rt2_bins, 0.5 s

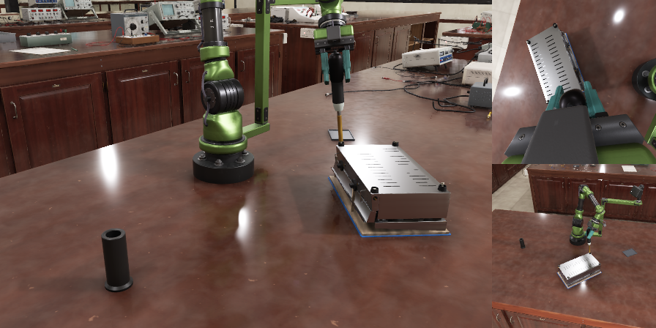R 262 127 276, 35 -36 -87, -86 -50 -14, 39. Camera 789 -906 479, -58 74 -35, 79 62 0

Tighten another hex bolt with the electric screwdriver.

0 129 128 131 128 128 128 176
